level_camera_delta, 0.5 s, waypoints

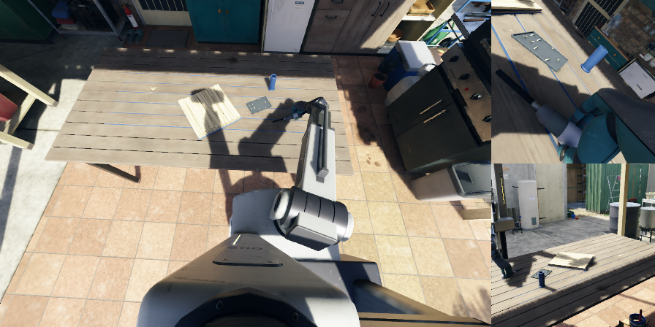R 312 856 660, -1 100 0, -38 -1 92, 27, tips 15 25 122, 21 67 122, 4 66 122, -12 65 120, -28 66 108. Base. Camera 884, 0 93 36, 100 0 0

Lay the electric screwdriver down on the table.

R500503500500500500485t502539482i499478493m501484493r501494498 B500500500
